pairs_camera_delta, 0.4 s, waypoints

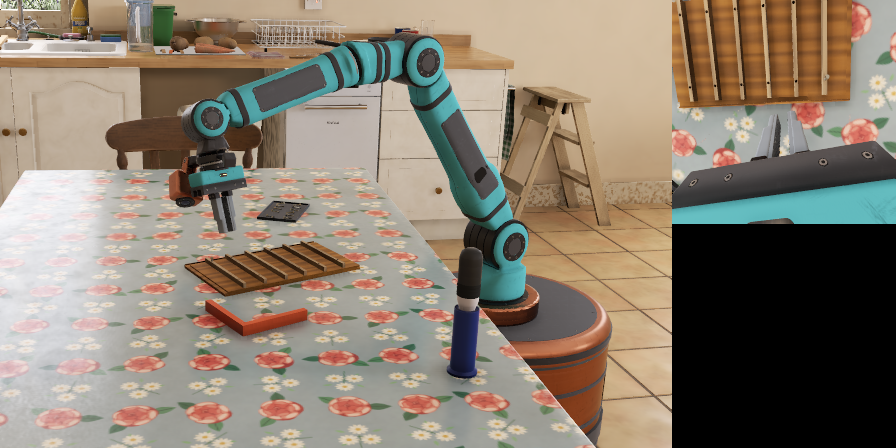R -228 5 1870, 19 98 5, -72 18 -67, 12. Base. Camera 1395, 3 -95 -30

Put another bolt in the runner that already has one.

position x=+47 y=-38 z=+133 rotation rx=+17.0 ry=-22.8 rz=+15.3 | base forward=+0 left=+0 turn_left=+0.0
